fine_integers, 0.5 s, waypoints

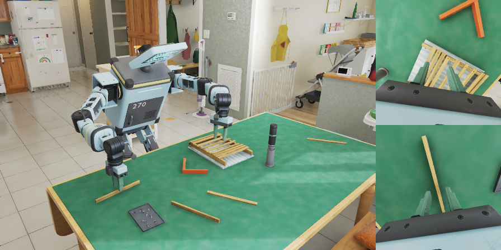R 610 -464 37, 0 0 -100, 100 8 0, 36. L 691 104 150, 2 -9 -100, -98 -21 0, 44. Base. Camera 1713 -931 804, -72 58 -37, 63 78 0
61026,-46448,3695,-21309,-23057,76,3581,69073,10421,14982,24015,-19341,1074,4450,0,0,0

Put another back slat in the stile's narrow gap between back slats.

61036,-46427,1473,-21334,-23051,60,3581,69073,10433,14998,24012,-19342,1071,4450,2,-1,0
